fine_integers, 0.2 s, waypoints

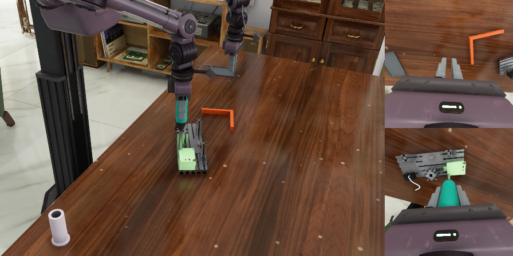R 496 -181 205, 1 -1 -100, 44 -90 1, 36. L 526 302 172, 1 0 -100, 0 -100 0, 12. Base. Camera 908 -1225 873, -28 79 -54, 93 36 4
49576,-18069,20547,30489,7080,100,3602,52562,30229,17161,31400,-44,132,1231,0,0,0

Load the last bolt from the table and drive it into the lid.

49538,-18165,20188,30521,7303,10,2623,52580,30226,17169,31355,-114,182,1231,-20,47,3
